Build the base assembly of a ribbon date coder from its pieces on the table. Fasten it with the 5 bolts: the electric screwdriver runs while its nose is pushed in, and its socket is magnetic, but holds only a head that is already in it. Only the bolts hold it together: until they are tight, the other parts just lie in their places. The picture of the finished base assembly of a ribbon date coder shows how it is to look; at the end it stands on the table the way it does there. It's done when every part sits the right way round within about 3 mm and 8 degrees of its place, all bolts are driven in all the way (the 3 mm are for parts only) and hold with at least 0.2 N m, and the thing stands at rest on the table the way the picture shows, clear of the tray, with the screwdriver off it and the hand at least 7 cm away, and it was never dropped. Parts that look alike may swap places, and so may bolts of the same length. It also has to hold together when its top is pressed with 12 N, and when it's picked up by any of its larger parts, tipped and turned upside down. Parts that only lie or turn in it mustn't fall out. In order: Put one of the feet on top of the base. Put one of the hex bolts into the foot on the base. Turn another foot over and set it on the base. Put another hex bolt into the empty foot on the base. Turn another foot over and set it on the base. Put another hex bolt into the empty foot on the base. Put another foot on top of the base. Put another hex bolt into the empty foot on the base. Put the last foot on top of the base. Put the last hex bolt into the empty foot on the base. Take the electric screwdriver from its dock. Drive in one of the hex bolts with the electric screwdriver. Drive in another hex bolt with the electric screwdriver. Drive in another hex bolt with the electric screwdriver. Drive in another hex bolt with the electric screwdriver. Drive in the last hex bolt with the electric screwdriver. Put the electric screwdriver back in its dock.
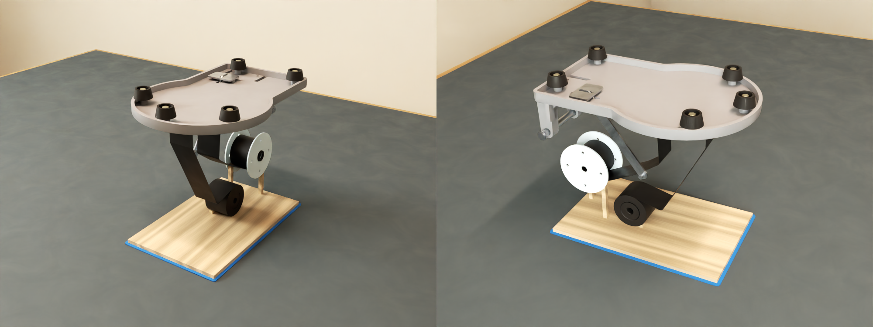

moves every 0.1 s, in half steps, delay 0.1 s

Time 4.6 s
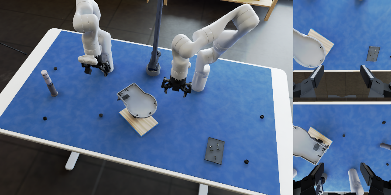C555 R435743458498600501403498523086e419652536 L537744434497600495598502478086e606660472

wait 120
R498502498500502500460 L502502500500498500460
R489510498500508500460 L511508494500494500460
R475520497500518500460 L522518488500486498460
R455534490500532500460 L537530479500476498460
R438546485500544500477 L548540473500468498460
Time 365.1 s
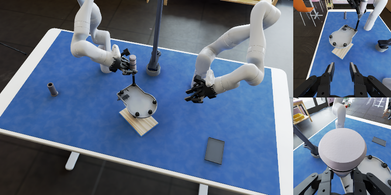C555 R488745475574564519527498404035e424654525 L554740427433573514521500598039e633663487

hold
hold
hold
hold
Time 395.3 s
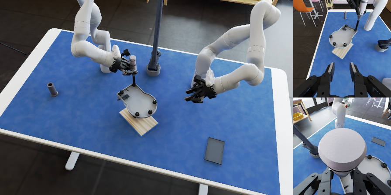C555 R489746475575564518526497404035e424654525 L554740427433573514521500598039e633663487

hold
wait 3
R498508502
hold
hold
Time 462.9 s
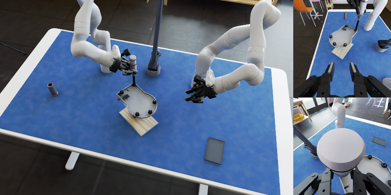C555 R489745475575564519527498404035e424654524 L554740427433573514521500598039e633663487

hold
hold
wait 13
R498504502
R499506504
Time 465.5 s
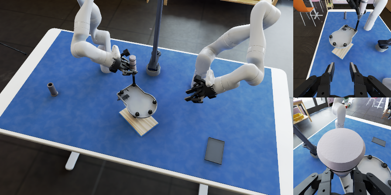C555 R488746475575563519526497404035e424654524 L554740427433573514521500598039e633663487

hold
hold
R500508502
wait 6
R498504502
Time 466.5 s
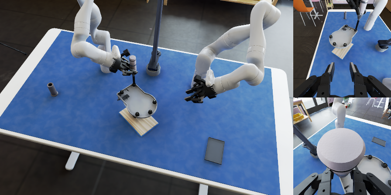C555 R489746475575564519526497404035e424654524 L554740427433573514521500598039e633663487

R498500502
R498496502
R498490502
R500490502
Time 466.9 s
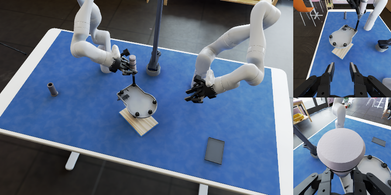C555 R488745475575563519526497404035e424654525 L554740427433573514521500598039e633663487

R502490500
hold
R500496498
hold
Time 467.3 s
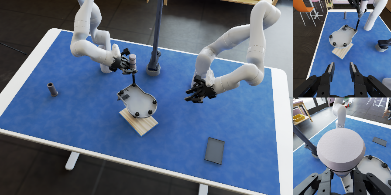C555 R488744475574564520527499404035e424654525 L554740427433573514521500598039e633663487

hold
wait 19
R500496500
hold
R500492500
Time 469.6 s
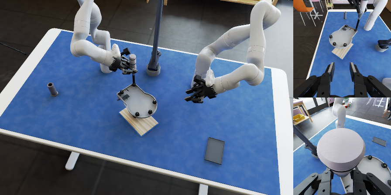C555 R488744475574564520526499404035e424654525 L554740427433573514521500598039e633663487

R500486500
R500482500
R498484500
R498488500
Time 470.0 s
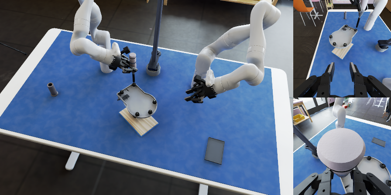C555 R488741475574564520527499404035e424653527 L554740427433573514521500598039e633663487

hold
hold
hold
R500500500
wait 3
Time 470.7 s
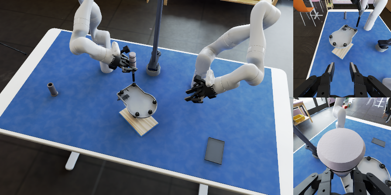C555 R488740475574564520527499404035e424653527 L554740427433573514521500598039e633663487

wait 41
R500500500
R500506498
R502512498
R502514498
R500512498
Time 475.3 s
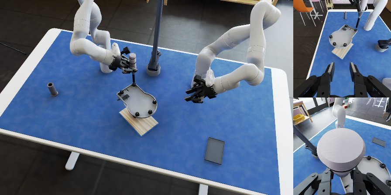C555 R489742475574564520527499404035e424653526 L554740427433573514521500598039e633663487

R498508498
R498504498
R500502498
R500504500
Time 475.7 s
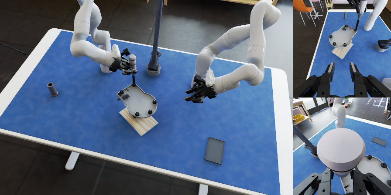C555 R488744474574564520527499404035e424654525 L554740427433573514521500598039e633663487

R500504500
R500502500
R500500500
R500502502
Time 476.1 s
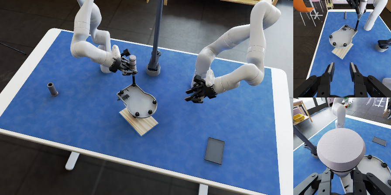C555 R488745474574564520527499404035e424654524 L554740427433573514521500598039e633663487

hold
hold
R498500502
R498502502
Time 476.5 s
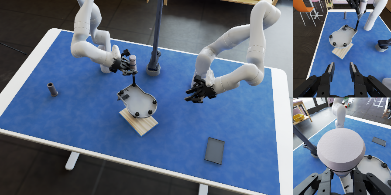C555 R489745474575564519527498404035e424654524 L554740427433573514521500598039e633663487

hold
hold
hold
hold
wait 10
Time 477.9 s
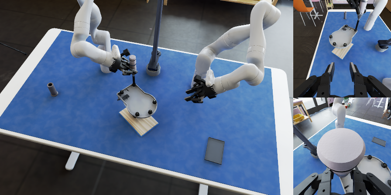C555 R488745475575564519526498404035e424654524 L554740427433573514521500598039e633663487

hold
hold
R498500502
R499500504
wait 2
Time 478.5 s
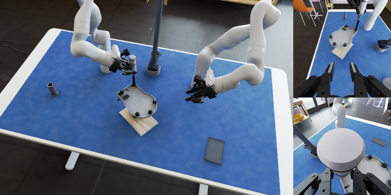C555 R488745475575564519526498404035e424654525 L554740427433573514521500598039e633663487

hold
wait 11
R500502500
R500506500
hold
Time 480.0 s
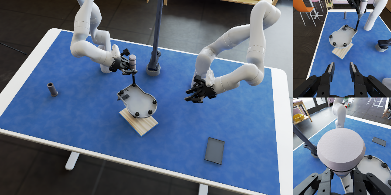C555 R488745475575564519527498404035e424654525 L554740427433573514521500598039e633663487

R500506500
hold
hold
R500506502
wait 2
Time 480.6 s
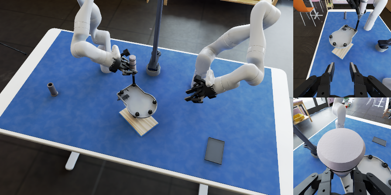C555 R488746475575564519527498404035e424654524 L554740427433573514521500598039e633663487

hold
R500506500
hold
hold
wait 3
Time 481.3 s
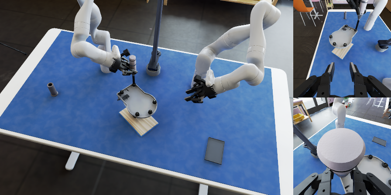C555 R488746475575564519527498404035e424654524 L554740427433573514521500598039e633663487

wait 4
R500504500
R500500500
R500494500
R500490502
R500490500
R500490498
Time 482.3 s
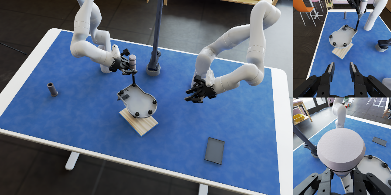C555 R488745475574564520527499404035e424654525 L554740427433573514521500598039e633663487

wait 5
R500498500
hold
hold
hold
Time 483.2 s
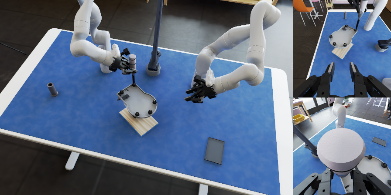C555 R488744475574564520527499404035e424654525 L554740427433573514521500598039e633663487

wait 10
R500498500
R500496500
R500494500
R500490500
R500486500
R500484500
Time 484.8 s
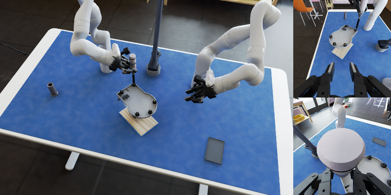C555 R488743475574564520526499404035e424653526 L554740427433573514521500598039e633663487

R500484500
R500490500
R500494500
hold
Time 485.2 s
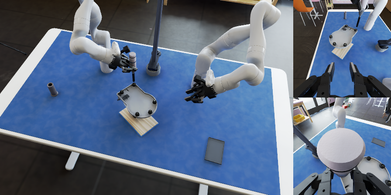C555 R488740475574564520527499404035e424653527 L554740427433573514521500598039e633663487

R498500500
hold
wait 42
R500500500
R500504498
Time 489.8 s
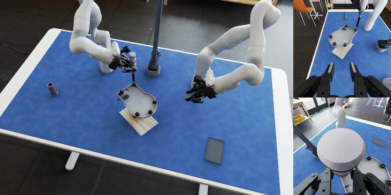C555 R488741475574564520527499404035e424653527 L554740427433573514521500598039e633663487

R500508498
R502512498
R502512498
R502510498
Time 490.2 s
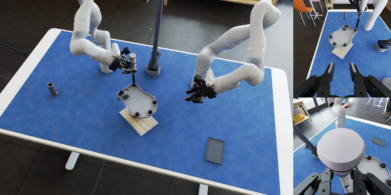C555 R488743475574564520527499404035e424654525 L554740427433573514521500598039e633663487

R502506498
R500504498
hold
R498502498
